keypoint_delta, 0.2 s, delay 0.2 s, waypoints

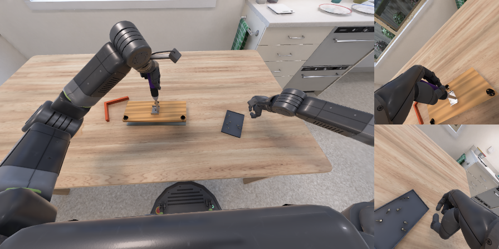R 317 500 380, -1 100 0, 5 0 100, 1, tips 18 35 107, 18 59 107, 6 43 74, -10 40 66, -22 39 59. L -129 354 406, -6 100 -6, 2 -6 -100, 1, tips 30 -42 120, 23 -55 124, 5 -60 124, -11 -43 56, -22 -41 51. Base. Head -3 53. Camera 556, 0 85 53, 100 0 0

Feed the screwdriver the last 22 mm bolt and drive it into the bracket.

R500500499500499500500499500t500500500i500500501m500500500r500500500l500500500 L500504500497499503497499494t490488496i499506497m500512494r501500500l501501501 B500500500
